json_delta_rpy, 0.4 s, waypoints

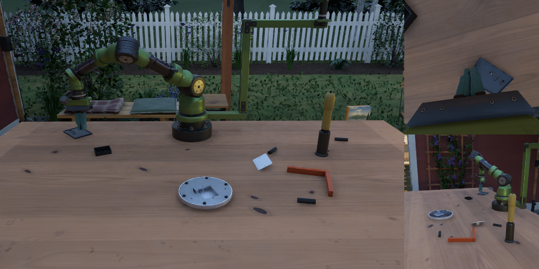R 24 -454 46, 7 2 -100, -6 -100 -2, 6. Camera 1311 31 539, -92 1 -38, 1 100 0

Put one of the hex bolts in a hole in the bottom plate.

{"arm": {"position": {"x": 76.8, "y": 55.9, "z": 6.7}, "rotation": {"roll": 2.7, "pitch": -10.1, "yaw": 4.3}, "grip": 0.06}}
